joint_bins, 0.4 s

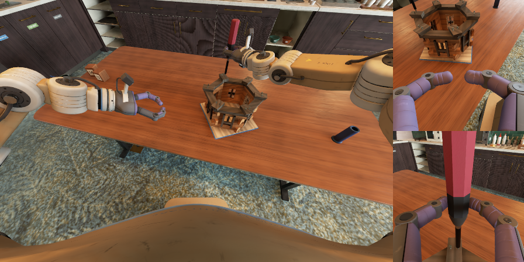R joints 94 22 -116 66 4 -26 -159, 742 -156 316, 95 27 -18, 27 -96 -3, 23, tips 0 -20 146, 0 19 146. L joints 50 49 -36 122 -60 -4 169, 422 113 268, 36 -79 -50, -91 -41 0, 15, tips 0 16 130, 0 -15 130. Torso joints 494. Base. Head 0 55. Camera 95 1 592, 57 0 -82, 0 -100 0

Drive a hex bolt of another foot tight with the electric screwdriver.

127 127 128 126 129 129 128 16 128 128 128 128 128 128 128 128 128 128 128 128 128 30 128 128 128 128 128 128 128 128 128 128 128 128
